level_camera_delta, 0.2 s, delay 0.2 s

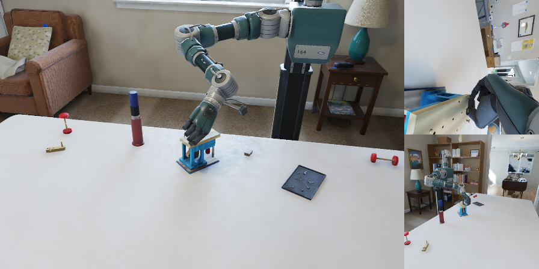R -34 555 883, -60 80 6, -9 0 -100, 0, tips 17 40 106, 19 52 108, 7 44 71, -10 41 63, -21 40 57. Base. Camera 662, 1 51 86, 100 -1 0

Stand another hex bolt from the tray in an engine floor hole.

R499499499501500507500t500501500i500499499m500500500l500500500 B500500500
